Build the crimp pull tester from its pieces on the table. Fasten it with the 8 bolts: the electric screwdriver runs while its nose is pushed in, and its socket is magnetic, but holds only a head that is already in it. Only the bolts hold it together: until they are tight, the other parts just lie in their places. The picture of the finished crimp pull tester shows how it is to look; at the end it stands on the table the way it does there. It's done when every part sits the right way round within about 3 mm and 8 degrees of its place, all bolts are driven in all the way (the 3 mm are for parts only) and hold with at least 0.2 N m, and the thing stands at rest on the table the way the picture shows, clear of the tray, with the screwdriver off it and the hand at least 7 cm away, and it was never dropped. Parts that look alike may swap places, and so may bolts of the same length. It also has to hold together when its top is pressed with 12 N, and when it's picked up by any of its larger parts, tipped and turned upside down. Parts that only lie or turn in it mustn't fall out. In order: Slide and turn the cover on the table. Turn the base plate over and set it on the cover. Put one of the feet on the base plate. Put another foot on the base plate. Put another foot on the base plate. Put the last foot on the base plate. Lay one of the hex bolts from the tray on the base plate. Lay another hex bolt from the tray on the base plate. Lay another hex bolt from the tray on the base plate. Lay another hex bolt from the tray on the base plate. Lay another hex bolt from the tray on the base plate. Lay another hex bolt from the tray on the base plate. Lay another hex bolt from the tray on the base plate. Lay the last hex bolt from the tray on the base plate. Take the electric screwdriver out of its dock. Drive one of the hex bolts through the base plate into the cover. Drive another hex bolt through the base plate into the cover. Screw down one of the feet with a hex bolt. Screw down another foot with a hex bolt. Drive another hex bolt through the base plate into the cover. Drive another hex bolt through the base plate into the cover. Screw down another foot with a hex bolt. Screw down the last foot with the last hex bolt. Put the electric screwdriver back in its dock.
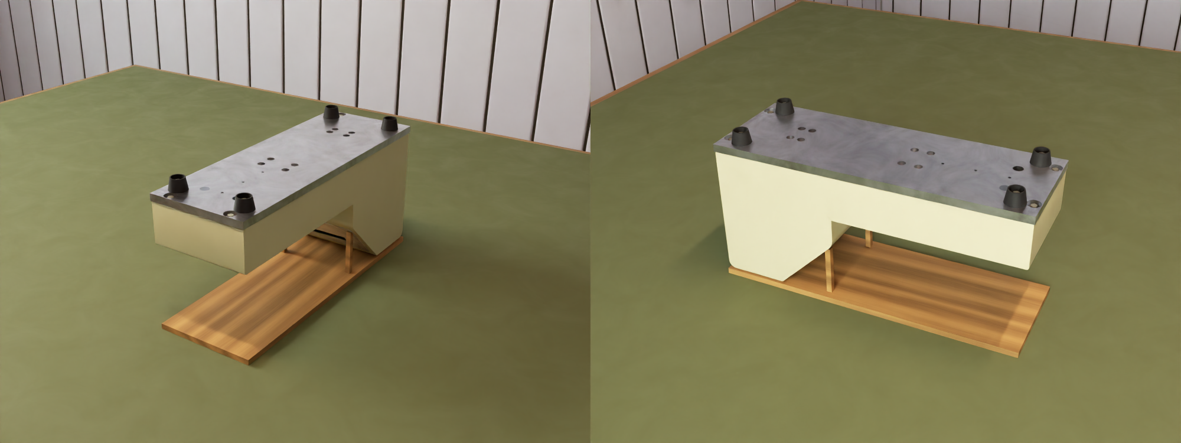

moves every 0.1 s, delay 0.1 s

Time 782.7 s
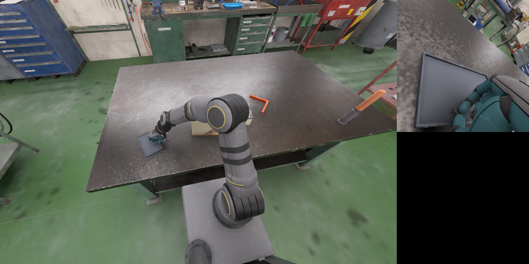C553 R445657350504600501401504512000t515531590i515548592m505535561e519562313

Rm500501501
R499500500
R497500501
R496501501
R495501501t500500501
hold
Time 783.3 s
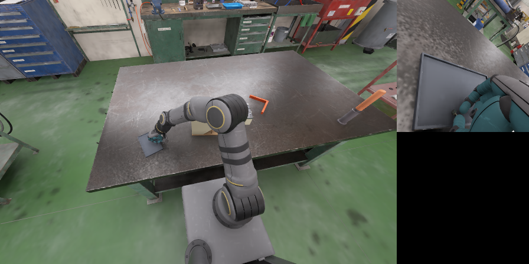C553 R444657350504600501401504512000t515530590i515549592m505536562e519562313

hold
hold
R500500501
hold
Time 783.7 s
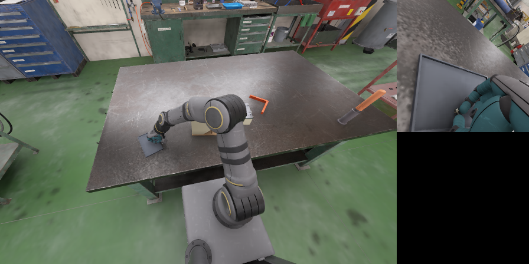C553 R443657350504600501401504512000t515531591i515549592m505536562e518562313

hold
Rt499500500
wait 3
Rt500503500i501496500
Rt500504500i501495500
